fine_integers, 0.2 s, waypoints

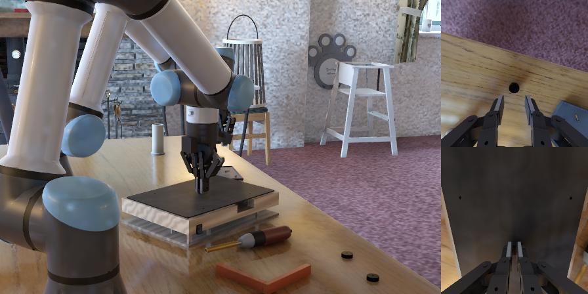R 394 9 92, 0 -1 -100, 47 -88 1, 7. L 633 573 72, -1 -1 -100, 26 -97 0, 35. Camera -56 -1439 525, 32 92 -22, 95 -32 2
39385,866,9206,30385,7669,23,687,63340,57322,7223,31095,4133,-162,3526

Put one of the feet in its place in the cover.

39388,862,8252,30377,7690,32,0,63338,57327,7226,31095,4135,-161,3526
